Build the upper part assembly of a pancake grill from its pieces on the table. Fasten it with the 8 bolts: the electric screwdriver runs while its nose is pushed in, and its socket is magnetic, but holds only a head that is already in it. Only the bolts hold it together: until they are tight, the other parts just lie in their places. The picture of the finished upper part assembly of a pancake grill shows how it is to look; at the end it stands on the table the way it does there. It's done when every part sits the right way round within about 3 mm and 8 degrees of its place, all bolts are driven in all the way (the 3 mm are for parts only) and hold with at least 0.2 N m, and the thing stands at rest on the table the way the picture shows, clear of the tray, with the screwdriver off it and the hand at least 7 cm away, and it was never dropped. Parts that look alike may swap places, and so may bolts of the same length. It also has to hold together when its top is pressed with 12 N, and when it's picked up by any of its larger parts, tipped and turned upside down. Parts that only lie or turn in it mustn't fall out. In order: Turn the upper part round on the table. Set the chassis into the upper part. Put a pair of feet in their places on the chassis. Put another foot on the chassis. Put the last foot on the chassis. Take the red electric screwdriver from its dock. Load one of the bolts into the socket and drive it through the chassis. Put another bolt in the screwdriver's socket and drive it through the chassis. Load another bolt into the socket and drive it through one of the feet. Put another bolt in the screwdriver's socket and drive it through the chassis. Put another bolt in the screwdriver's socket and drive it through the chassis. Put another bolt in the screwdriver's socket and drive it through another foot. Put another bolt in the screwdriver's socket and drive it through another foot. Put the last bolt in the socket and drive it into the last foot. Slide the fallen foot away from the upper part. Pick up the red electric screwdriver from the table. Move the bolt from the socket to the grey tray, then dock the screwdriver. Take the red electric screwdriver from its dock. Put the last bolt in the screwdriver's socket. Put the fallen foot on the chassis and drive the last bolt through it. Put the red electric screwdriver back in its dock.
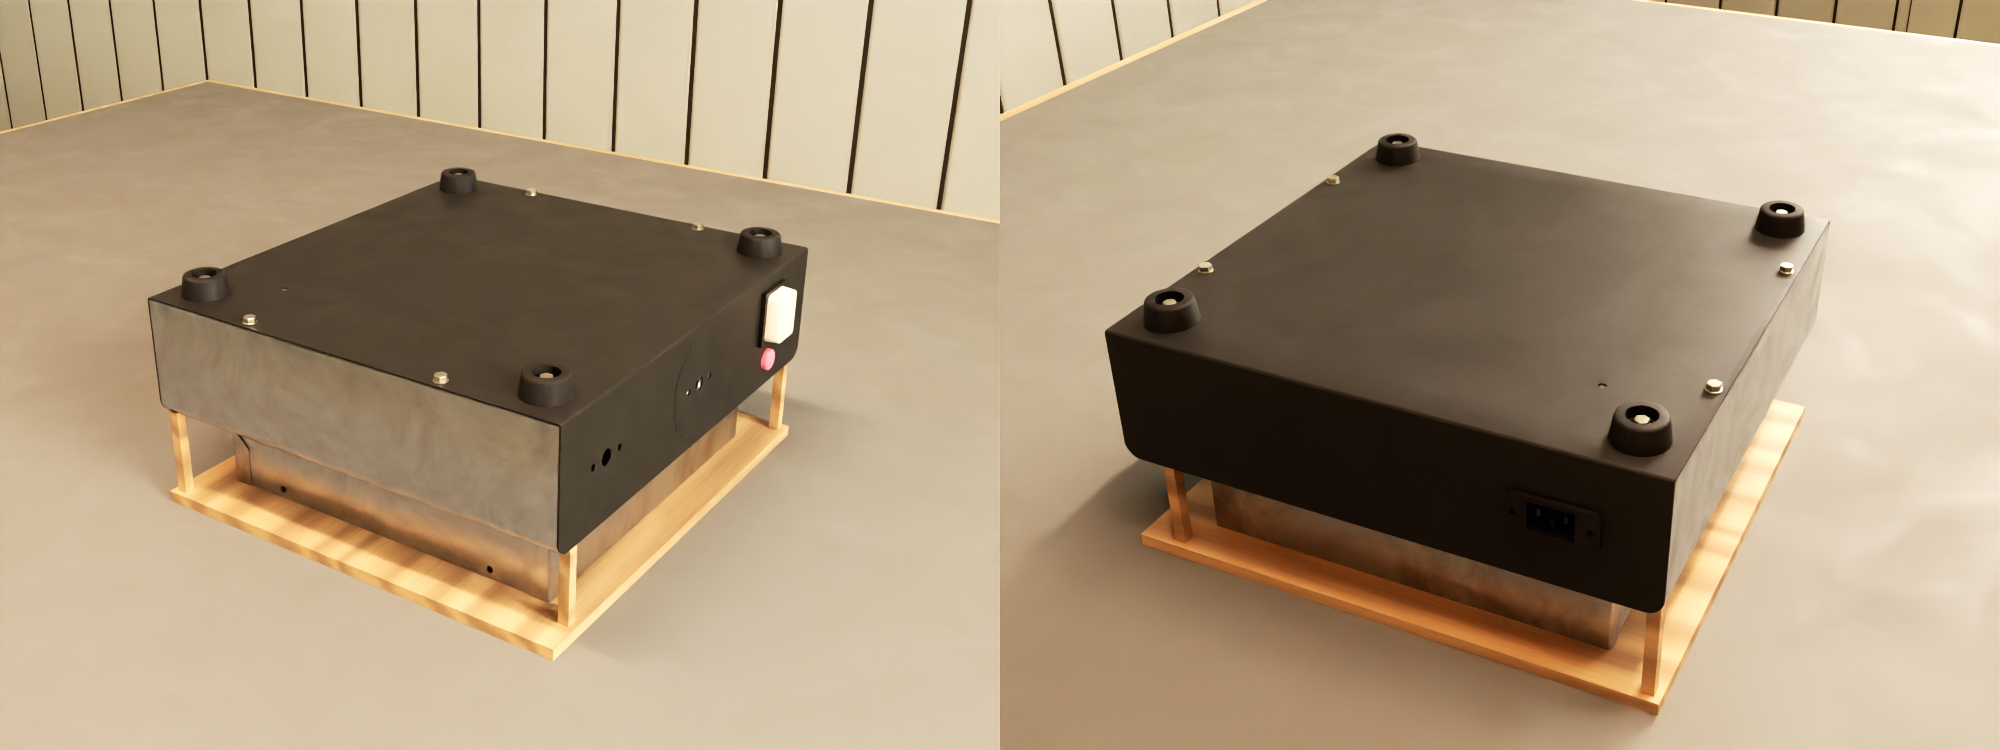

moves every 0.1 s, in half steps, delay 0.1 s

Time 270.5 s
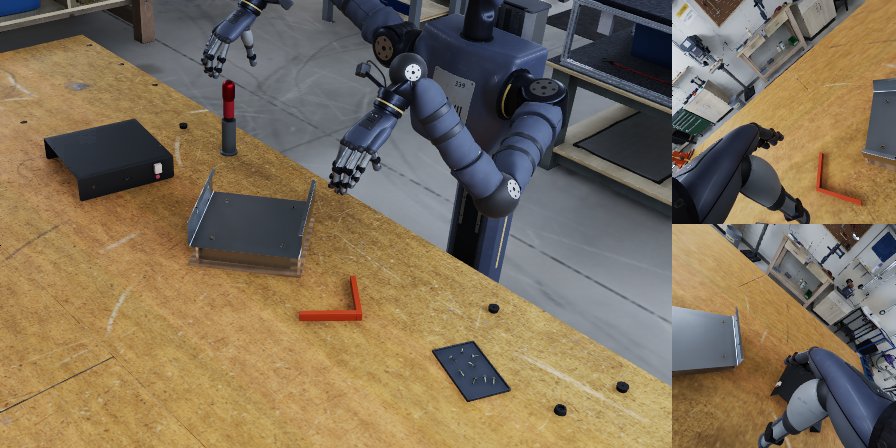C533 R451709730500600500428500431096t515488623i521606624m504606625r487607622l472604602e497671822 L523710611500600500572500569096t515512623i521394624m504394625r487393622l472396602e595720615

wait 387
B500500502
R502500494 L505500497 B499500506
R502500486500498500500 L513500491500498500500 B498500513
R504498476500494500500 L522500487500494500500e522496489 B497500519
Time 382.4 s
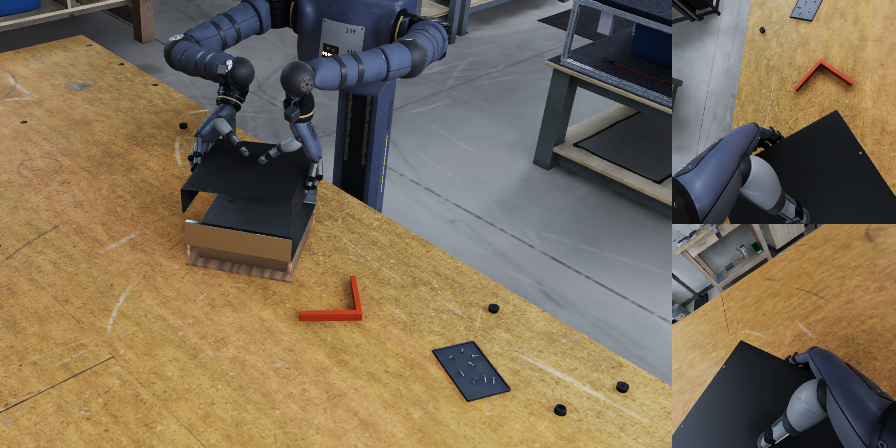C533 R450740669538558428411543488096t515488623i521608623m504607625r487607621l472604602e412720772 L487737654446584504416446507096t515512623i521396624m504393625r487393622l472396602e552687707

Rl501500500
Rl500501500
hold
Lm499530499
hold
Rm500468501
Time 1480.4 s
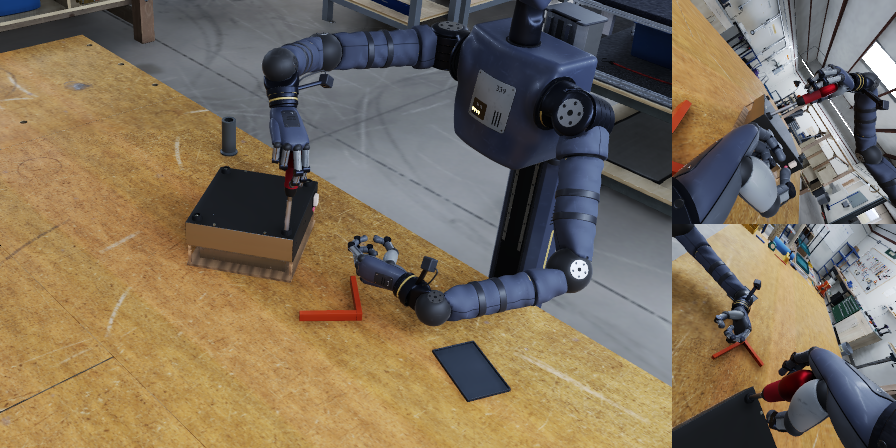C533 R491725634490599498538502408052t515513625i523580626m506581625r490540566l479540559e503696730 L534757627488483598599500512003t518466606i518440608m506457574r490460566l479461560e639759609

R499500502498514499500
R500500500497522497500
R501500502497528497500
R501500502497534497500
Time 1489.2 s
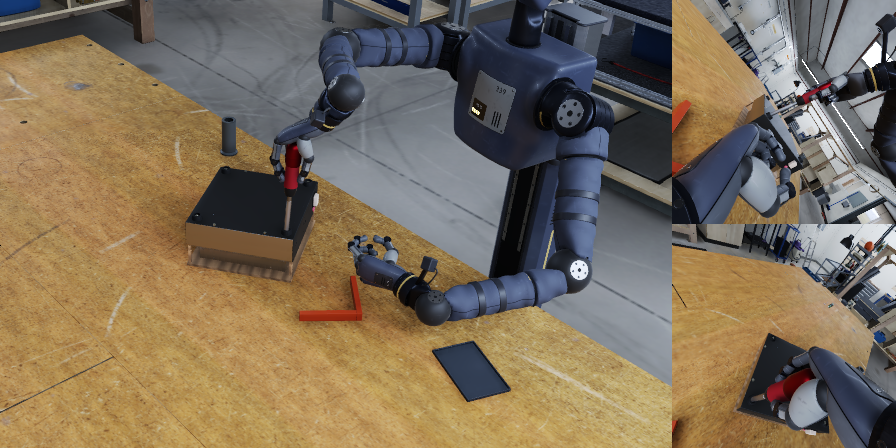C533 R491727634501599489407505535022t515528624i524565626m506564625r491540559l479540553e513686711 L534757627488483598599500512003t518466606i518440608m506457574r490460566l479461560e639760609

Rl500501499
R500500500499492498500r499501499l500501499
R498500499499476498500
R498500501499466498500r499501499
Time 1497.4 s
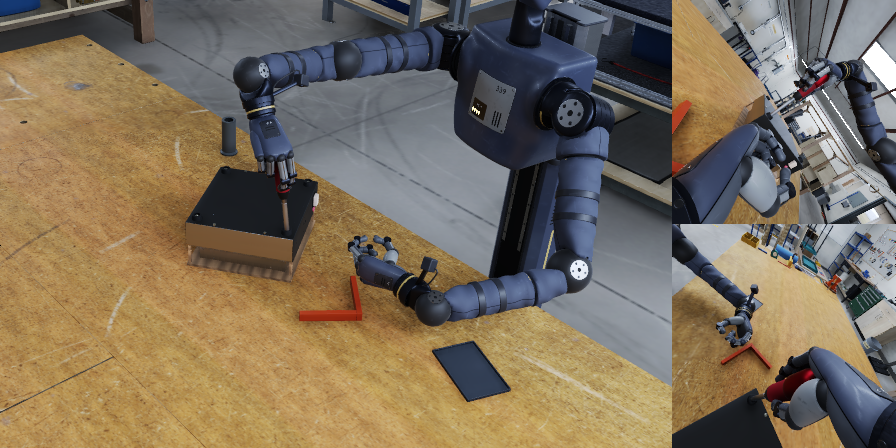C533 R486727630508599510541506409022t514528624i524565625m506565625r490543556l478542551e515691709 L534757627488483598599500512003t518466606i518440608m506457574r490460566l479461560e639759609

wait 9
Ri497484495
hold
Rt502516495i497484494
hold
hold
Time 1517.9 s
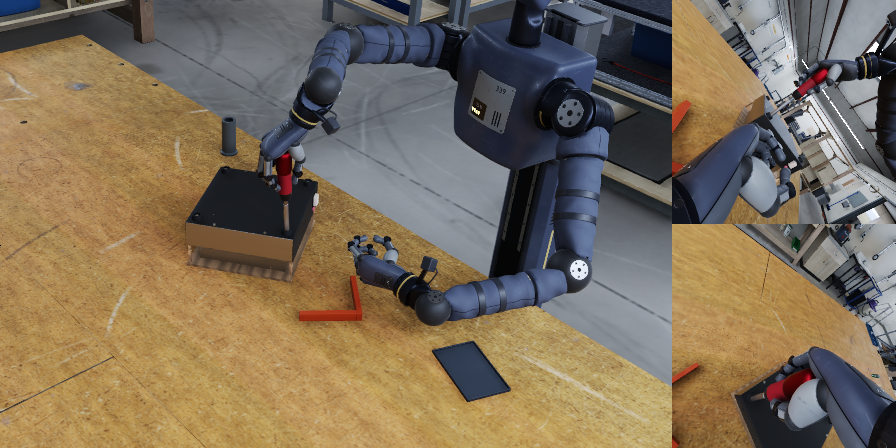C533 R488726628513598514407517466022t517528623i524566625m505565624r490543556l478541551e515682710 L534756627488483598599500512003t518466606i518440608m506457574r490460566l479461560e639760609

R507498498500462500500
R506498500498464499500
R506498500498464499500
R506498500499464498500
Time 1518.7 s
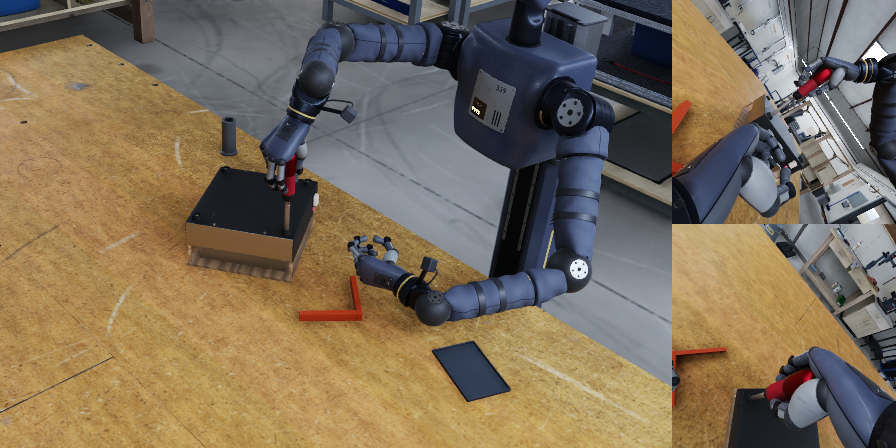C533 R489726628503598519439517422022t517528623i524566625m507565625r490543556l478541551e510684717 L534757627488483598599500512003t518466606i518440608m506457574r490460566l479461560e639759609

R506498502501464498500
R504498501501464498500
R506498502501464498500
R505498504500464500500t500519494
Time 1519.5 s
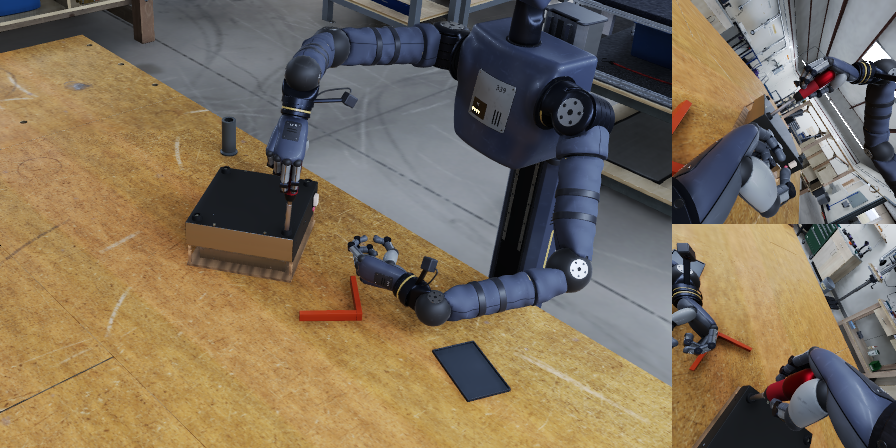C533 R491726628493598518490517402022t517528623i524566625m506565625r490543556l478541551e508689720 L534757627488483598599500512003t518466606i518440608m506457574r490460566l479461560e639759609

R505498505500464500500
R505496505500464500500
R505496504500462500500
R505496504502462501500
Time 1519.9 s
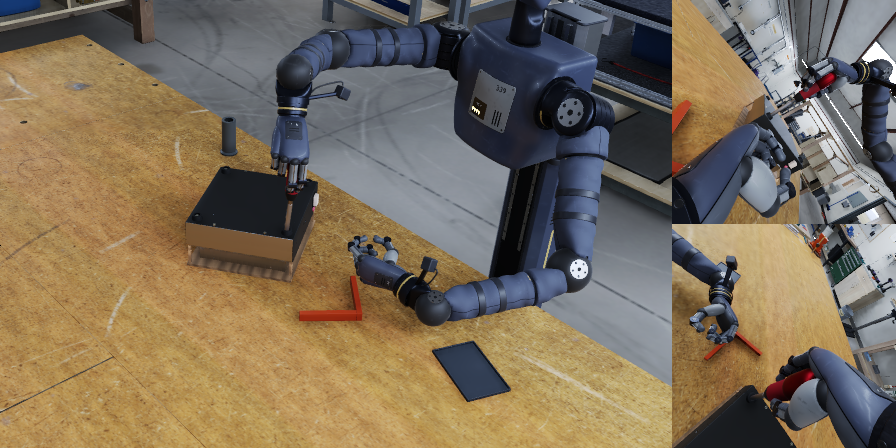C533 R492726629489598515517517403022t516528623i524566625m506565625r490543556l478541551e508690720 L534757627488483598599500512003t518466606i518440608m506457574r490460566l479461560e639759609

R505496505502464501500
R505496504500472500500
R503496503500486500500
hold
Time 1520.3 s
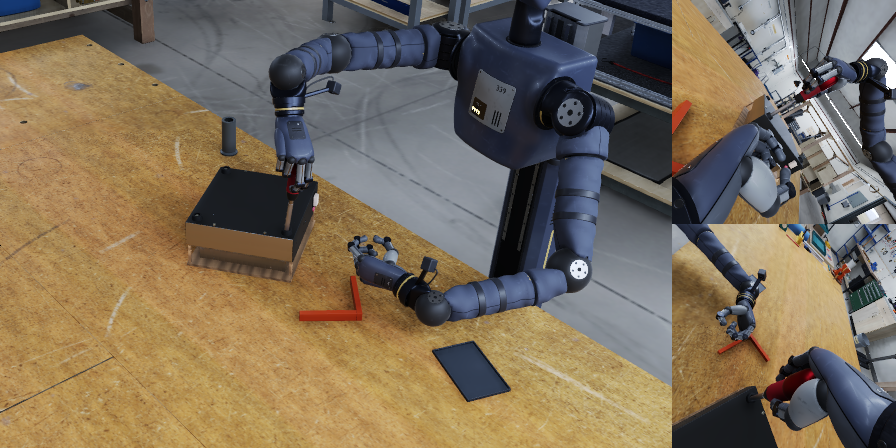C533 R493726629485598512539517409022t516528623i524566625m506565625r490543556l478541551e509691718 L534757627488483598599500512003t518466606i518440608m506457574r490460566l479461560e639759609

hold
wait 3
Ri498488497
hold
hold
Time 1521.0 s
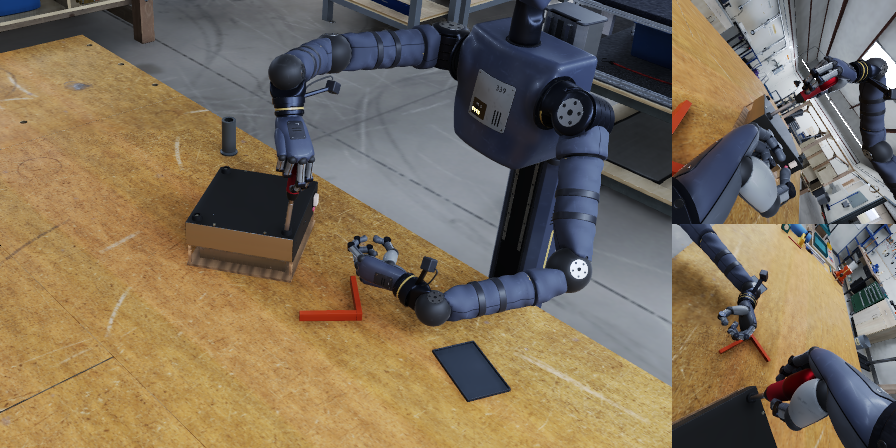C533 R493726629485598512539517410022t516528623i524566625m506565625r490543556l478541551e509691718 L534757627488483598599500512003t518466606i518440608m506457574r490460566l479461560e639759609

hold
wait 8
Ri498488496
hold
Rm501492497
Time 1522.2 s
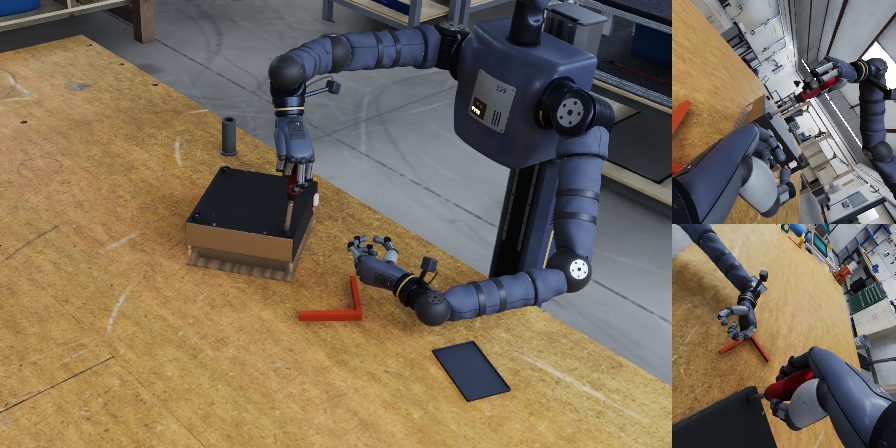C533 R493726629485598512539517410022t516528623i523566625m506565625r490543556l478541551e509691718 L534757627488483598599500512003t518466606i518440608m506457574r490460566l479461560e639759609

hold
hold
hold
hold
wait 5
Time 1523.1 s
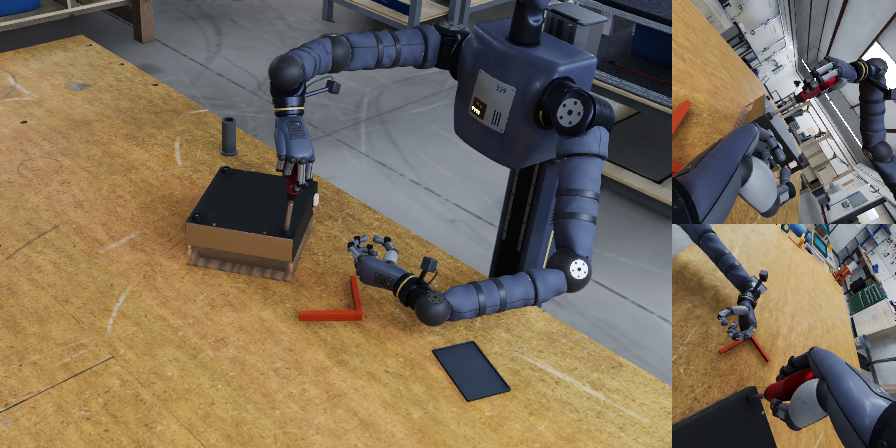C533 R493726629485598512539517410022t516528623i523565625m507565625r490543556l478541551e509691718 L534757627488483598599500512003t518466606i518440608m506457574r490460566l479461560e639759609

hold
hold
hold
Rt501519494
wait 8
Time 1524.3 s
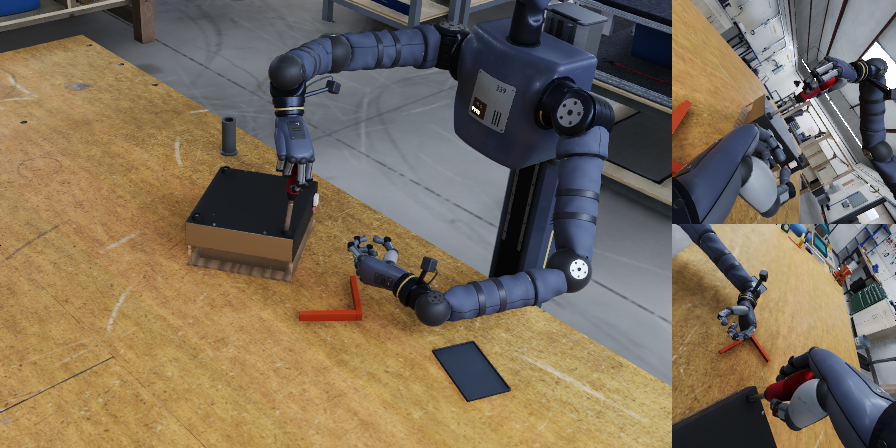C533 R493726629485598512539517409022t516528623i523565625m507565625r490543556l478541551e509691718 L534757627488483598599500512003t518466606i518440608m506457574r490460566l479461560e639759609

hold
R499494502
Rt502519494
hold
R501492502
Rm499492497
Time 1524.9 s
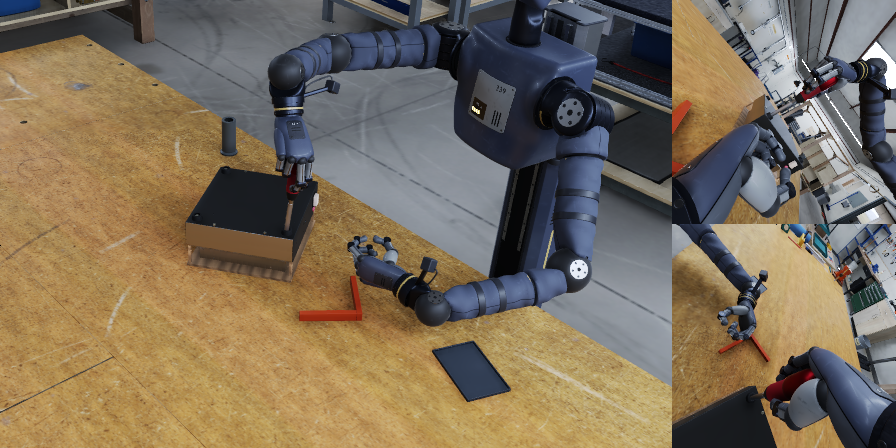C533 R492726629486598512539517410022t517528623i523566625m507565625r490543556l478541551e509691718 L534757627488483598599500512003t518466606i518440608m506457574r490460566l479461560e639759609

hold
hold
Rt501518494
hold
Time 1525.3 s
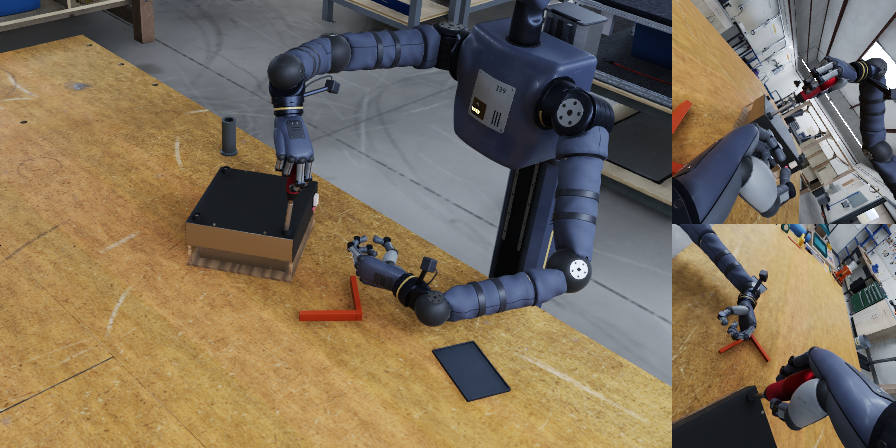C533 R492726630485598512539517410022t517528623i523566625m506565625r490543556l478541551e509691718 L534757627488483598599500512003t518466606i518440608m506457574r490460566l479461560e639759609

hold
Rt500518494
hold
hold
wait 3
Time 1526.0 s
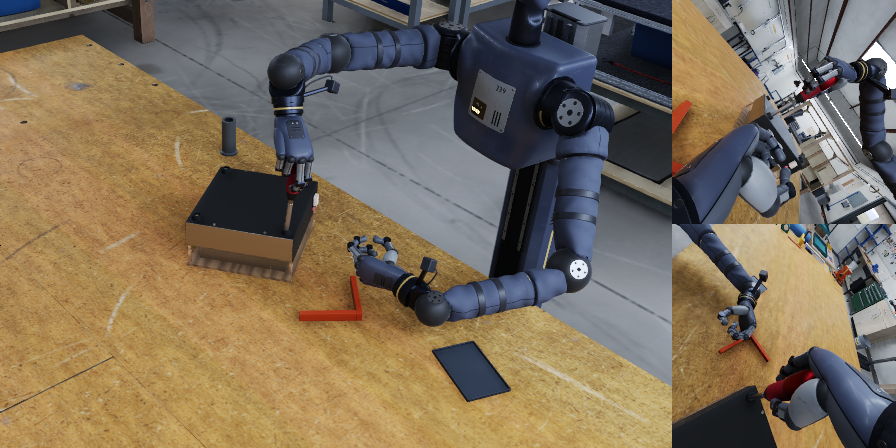C533 R492726630486598512539517410022t517528623i523566625m506565625r490543556l478541551e509691718 L534757627488483598599500512003t518466606i518440608m506457574r490460566l479461560e639759609

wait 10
Rt500518494
hold
hold
hold
hold
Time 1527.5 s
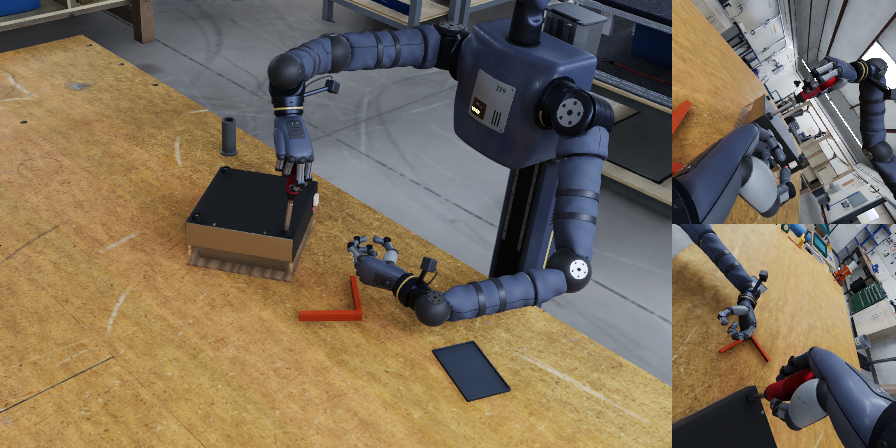C533 R492726630486598512539517410022t517528623i523566625m506565625r490543556l478541551e509691718 L534757627488483598599500512003t518466606i518440608m506457574r490460566l479461560e639759609

hold
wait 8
R504494501
R502496501
R502500501t500518494
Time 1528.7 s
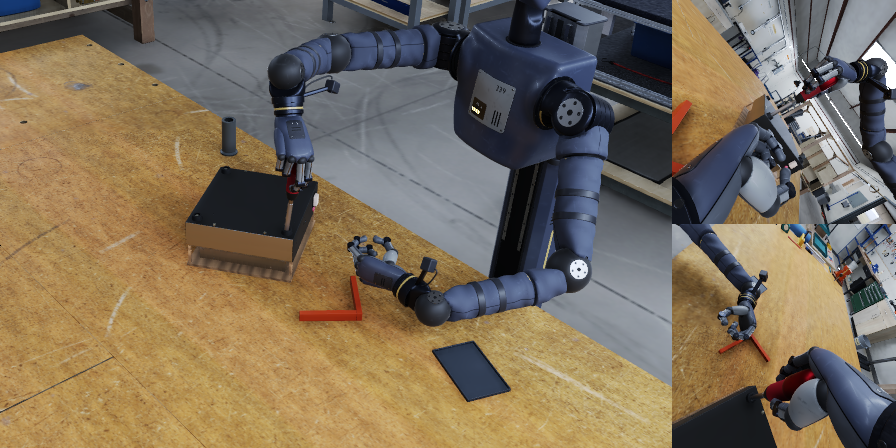C533 R492726629485598512539517409022t516528623i523566625m506565625r490543556l478541551e509691718 L534757627488483598599500512003t518466606i518440608m506457574r490460566l479461560e639759609

hold
Rt500515496i499490497m500493497
Rt500506499i499496499m500497499
Rt500499500i500501500m500501500
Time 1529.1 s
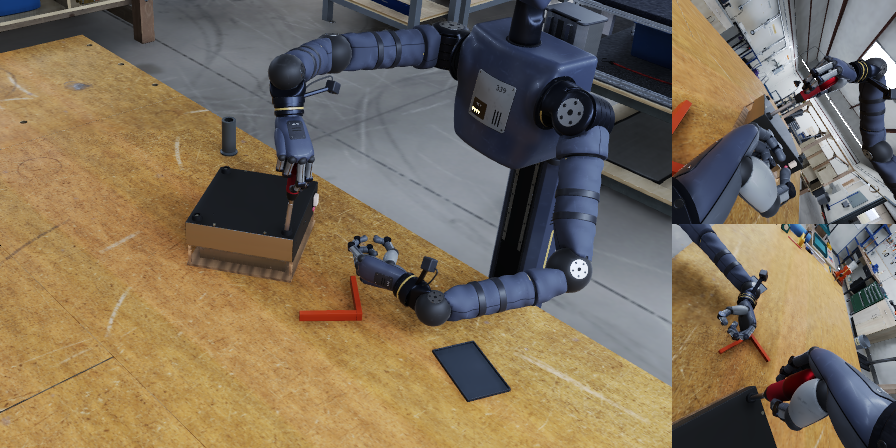C533 R492726629485598512539517410022t516528624i523566625m506565625r490543556l478541551e509691718 L534757627488483598599500512003t518466606i518440608m506457574r490460566l479461560e639759609

Rt500498500i500502500m500502500
Rt500497500i500503500m500503500
Rt500496500i500504500m500504500
Rt500488500i500511500m500512500r500500503l500499501
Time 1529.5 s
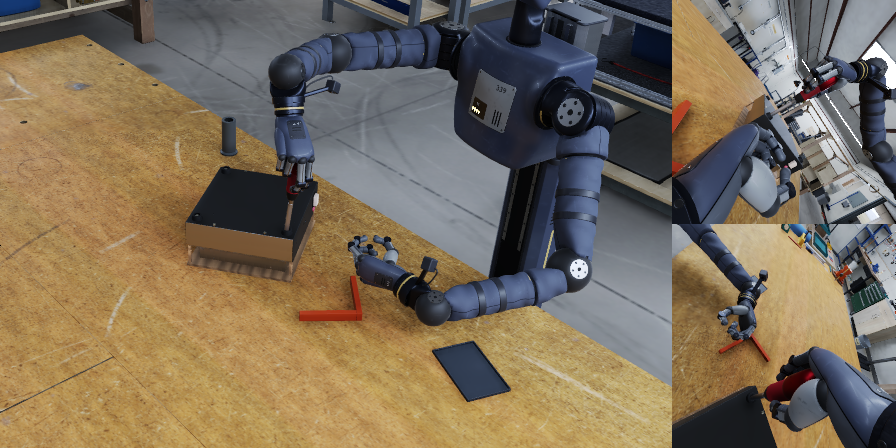C533 R492726630485598513539517410028t516525624i523569625m506568625r490543556l478541551e509691718 L534757627488483598599500512003t518466606i518440608m506457574r490460566l479461560e639759609

Rt499488500i500511500m500512500r500498506l501498505
Rt499492500r500499504l501499504
Rm500503500r500498505l501499503
Rr500499504l500500502
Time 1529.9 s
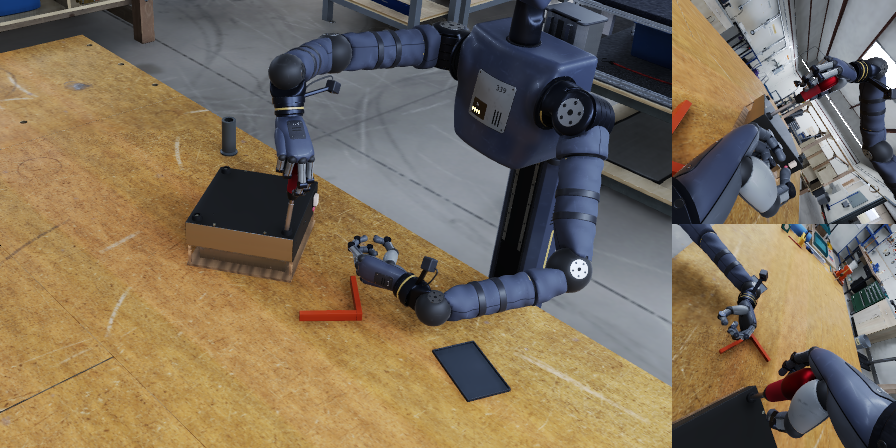C533 R492726630485598513539518410051t515514624i523580625m506580625r490542561l479540555e509691718 L534757627488483598599500512003t518466606i518440608m506457574r490460566l479461560e639759609

Rr500498503
Rr500500502l500500502
Rr500500502
Rl500500502
R499496502
R499492502
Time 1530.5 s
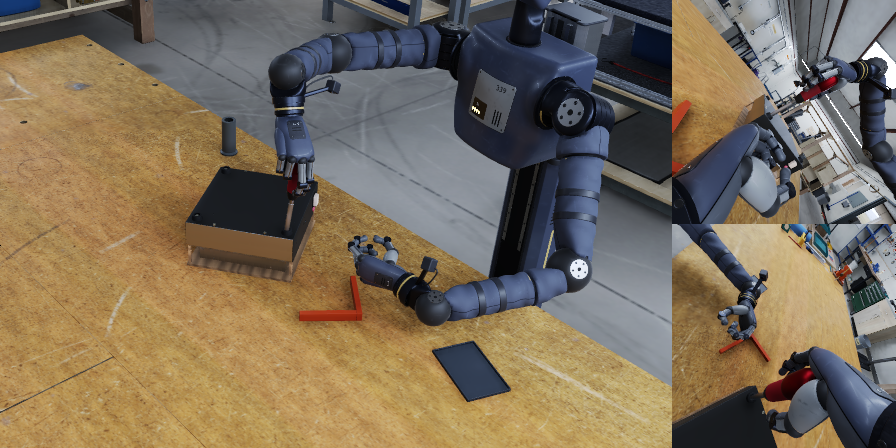C533 R492726630485598513539518410052t515514624i523580625m506580625r490540566l478539558e509691718 L534757627488483598599500512003t518466606i518440608m506457574r490460566l479461560e639759609

R500490500l501500501
R502492499
R502494499
hold
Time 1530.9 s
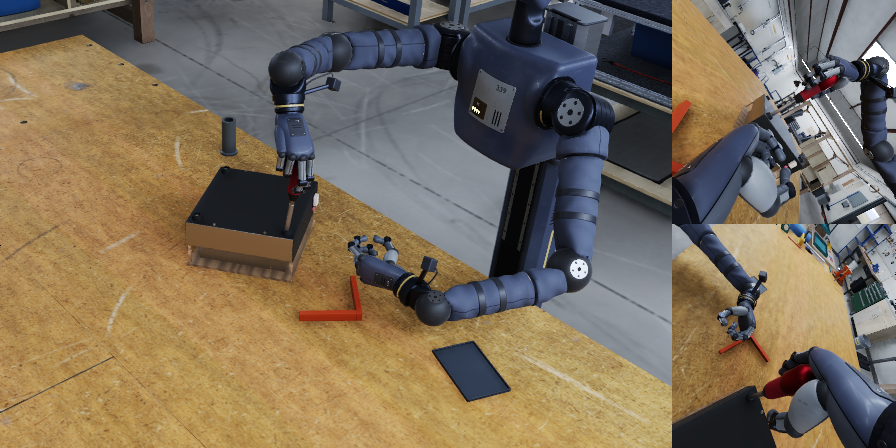C533 R493724630485598513539518410052t515514624i523580625m506580625r490540566l479539559e509690717 L534757627488483598599500512003t518466606i518440608m506457574r490460566l479461560e639759609

hold
hold
hold
hold
hold
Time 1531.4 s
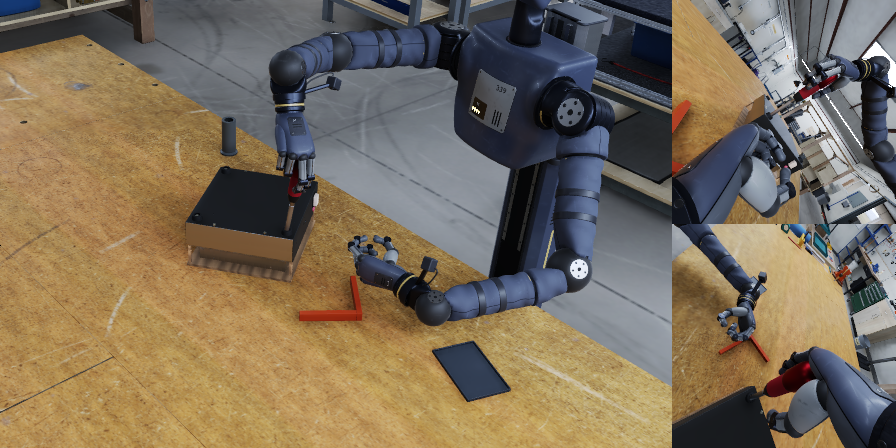C533 R493724629485598513539518410052t515514624i523580625m506580625r490540566l479539559e509690717 L534757627488483598599500512003t518466606i518440608m506457574r490460566l479461560e639759609

hold
hold
hold
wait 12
R500500500
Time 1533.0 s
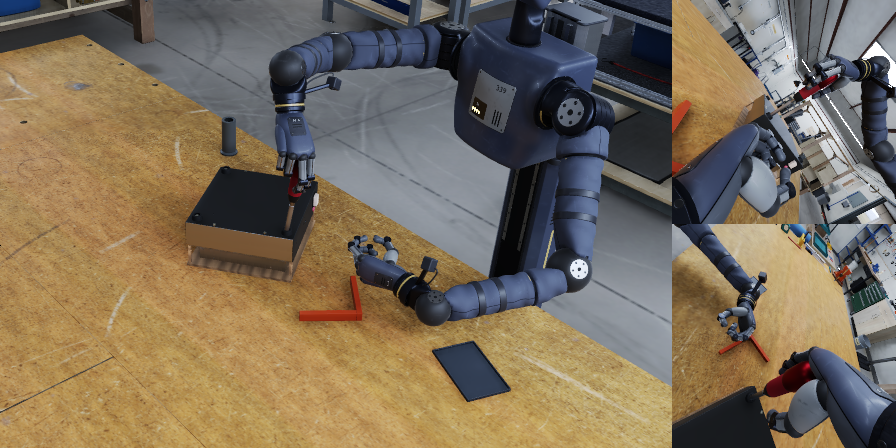C533 R493724629485598513539518410052t515514624i523580625m506580625r490540566l479539559e509690717 L534757627488483598599500512003t518466606i518440608m506457574r490460566l479461560e639759609

R501502498502500501500
R502504494506502502500
R505504491507502504500
R505504489507502504500
R502504492505502504500
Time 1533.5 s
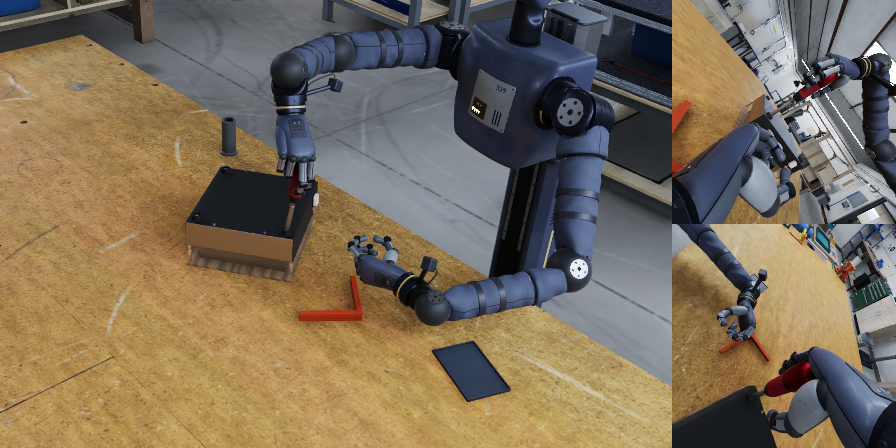C533 R493725628484597516538521410052t515514624i523580625m506580625r490540566l479539559e511689715 L534757627488483598599500512003t518466606i518440608m506457574r490460566l479461560e639759609

R499504496
R498502499
R500502500502500501500
hold
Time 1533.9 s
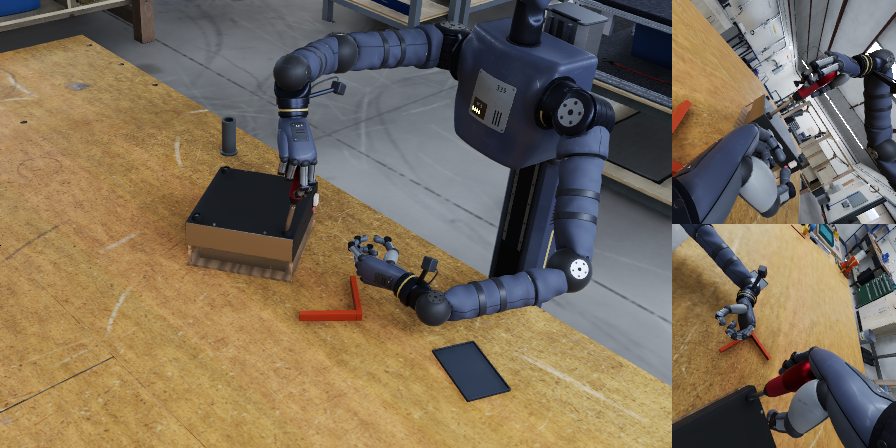C533 R493725627483597518537524410052t515514624i523580625m506580625r490540566l479539559e512689713 L534757627488483598599500512003t518466606i518440608m506457574r490460566l479461560e639759609

Ri501500500
hold
hold
hold
hold
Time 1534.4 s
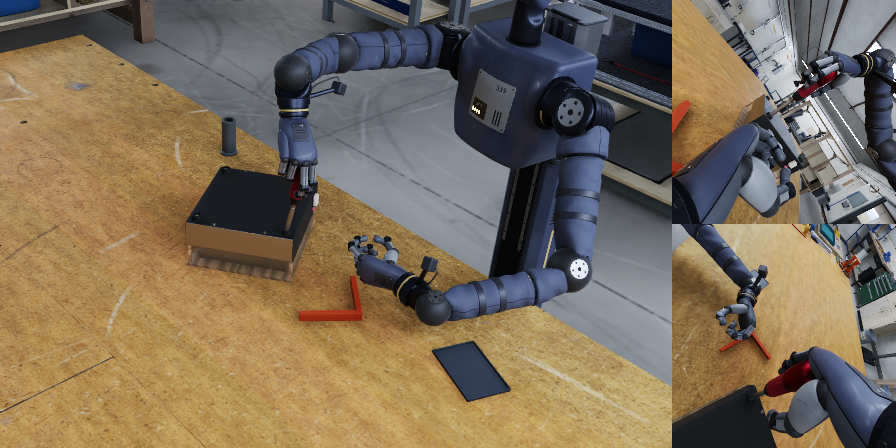C533 R494725627482597519537524410052t515514624i524580625m506580625r490540566l479539559e512689712 L534757627488483598599500512003t518466606i518440608m506457574r490460566l479461560e639759609

hold
Ri499500500
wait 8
R498502499500502500500
R498502499499508502500
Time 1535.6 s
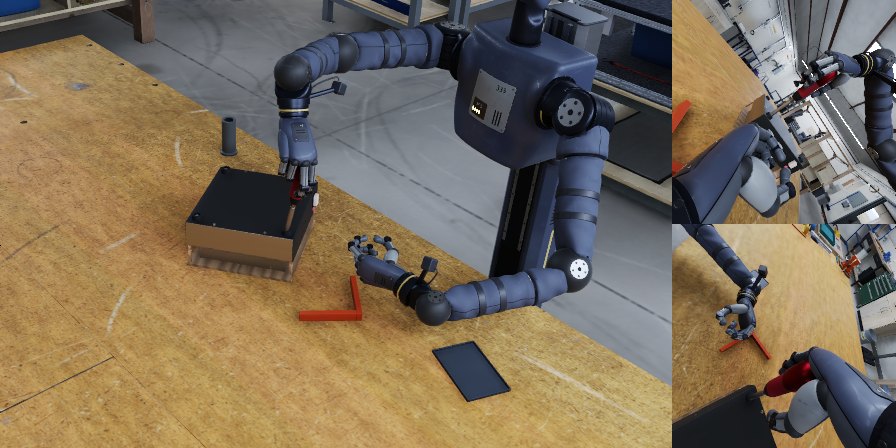C533 R494725627482597519537524410052t515514624i523580625m506580625r490540566l479539559e512689712 L534757627488483598599500512003t518466606i518440608m506457574r490460566l479461560e639759609

R499502498499514502500
R501504496499520504500i501499500
R502504494500528506500e495490509
R501504496500534506500 Le500502500
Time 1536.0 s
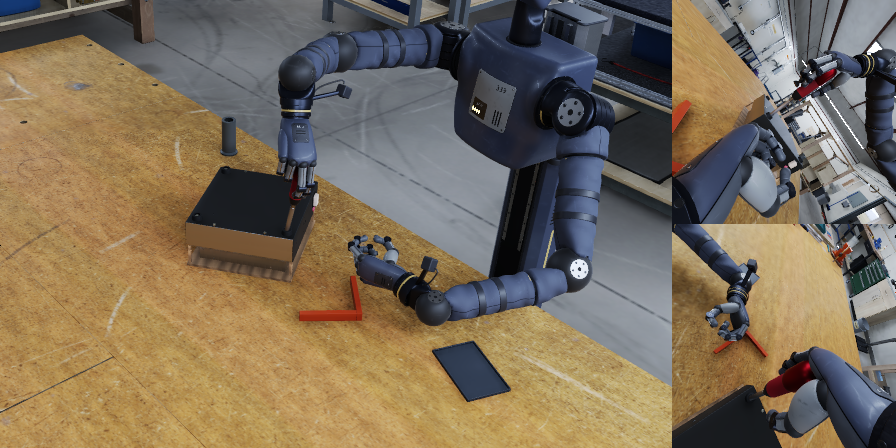C533 R494725626483596520525524406052t515514624i524580625m506580625r490540566l479539559e512688713 L534757627488483598599500512003t518466606i518440608m506457574r490460566l479461560e639759609

R501504496498536506500
R502504494498536506500e501488504
R501502496498536508500i499500500
R501502498498536508500
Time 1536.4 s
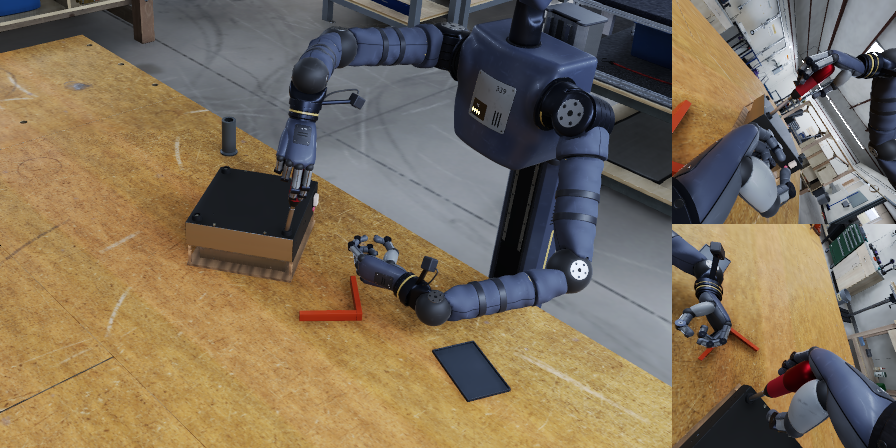C533 R494725625484596524498524403051t515514624i524580625m506580625r490540566l479539559e511686714 L534757627488483598599500512003t518466606i518440608m506457574r490460566l479461560e639760609

R500502500498536508500
R500502500496536505500
R499502502496536505500i500501500
R499502502494536507500
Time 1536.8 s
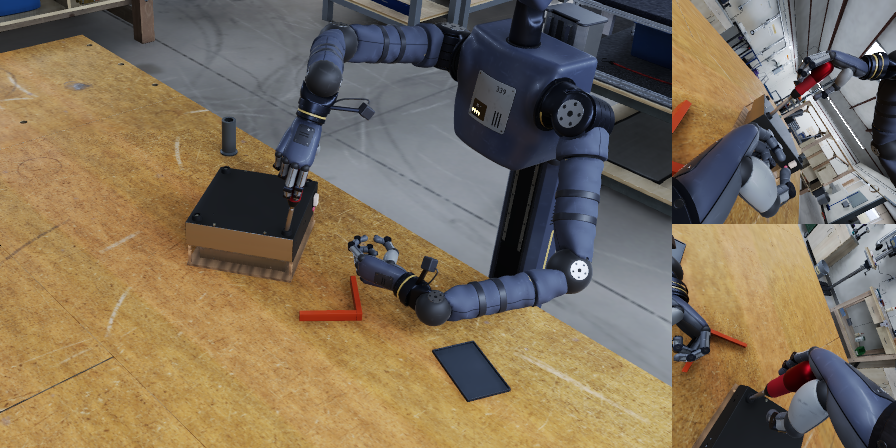C533 R494725625486596526472521406051t515514624i524580625m506580625r490540566l479539559e512684715 L534757627488483598599500512003t518466606i518440608m506457574r490460566l479461560e639760609

R499500502494536507500
R499502504496536507500
R501502502496536507500
R502502501494536507500e509486490
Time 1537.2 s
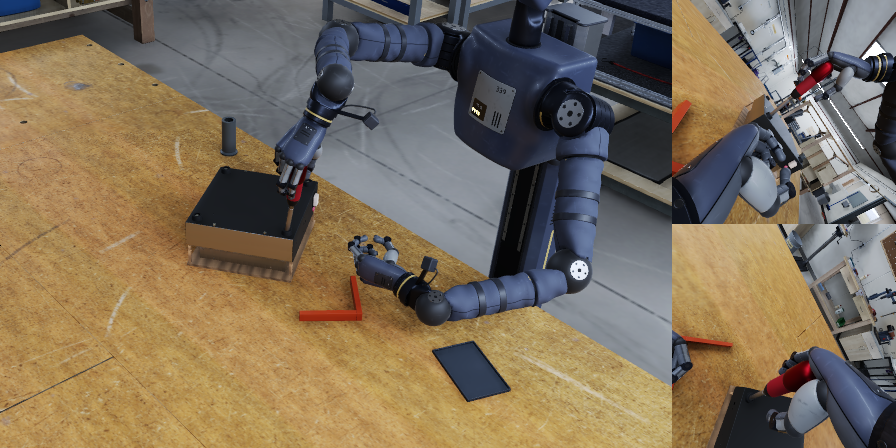C533 R494725626488596525447515417052t515514624i524581625m506580625r490540566l479539559e512682715 L534757627488483598599500512003t518466606i518440608m506457574r490460566l479461560e639760609

R499502502494536507500
R499500502496536507500i500499500
R501502502496536505500
R502502501495536505500
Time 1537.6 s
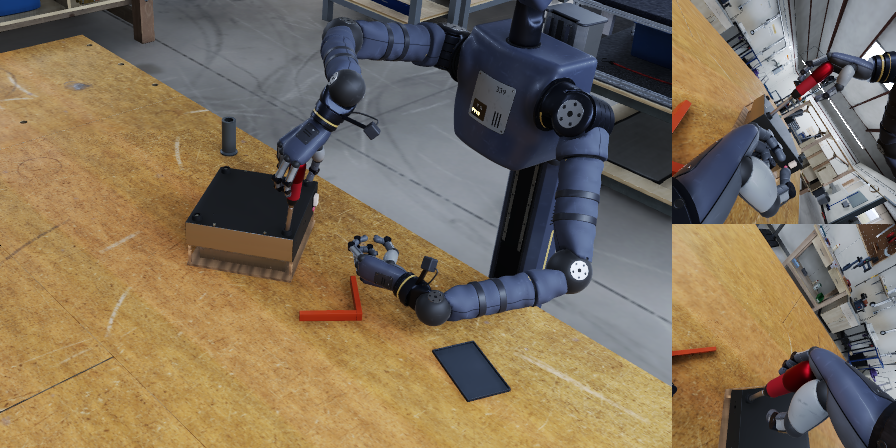C533 R495725626489597524426508434052t515514624i524581625m506580625r490540566l479539559e514680712 L534757627488483598599500512003t518466606i518440608m506457574r490460566l479461560e639760609

R502502501494536507500
R499502502496536507500
R499502502496536507500
R502502501494534507500
